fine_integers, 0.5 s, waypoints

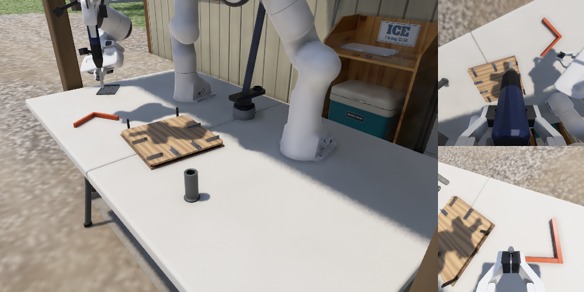R 501 -326 197, 48 52 -71, 48 -83 -28, 2. L 550 -162 399, 0 -1 -100, -37 -93 0, 33. Camera 945 966 587, -56 -67 -48, -77 64 0
50052,-32633,19705,-24997,-5230,-8584,167,54975,-16204,39926,30812,-5880,35,3344

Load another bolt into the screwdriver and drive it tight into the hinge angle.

53111,-22576,18018,-20160,-10407,-11813,0,54971,-16200,40054,30810,-5883,37,0
